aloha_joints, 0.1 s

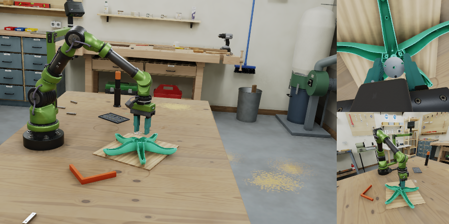R joints 22 29 26 100 -32 64 -73, 428 -16 100, 0 0 -100, 91 -41 0, 39. Camera 527 -1404 626, 1 95 -30, 100 2 7
[0.386, 0.498, 0.448, 1.751, -0.562, 1.113, -1.280, 0.42]

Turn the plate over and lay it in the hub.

[0.413, 0.516, 0.484, 1.757, -0.589, 1.099, -1.251, 0.31]
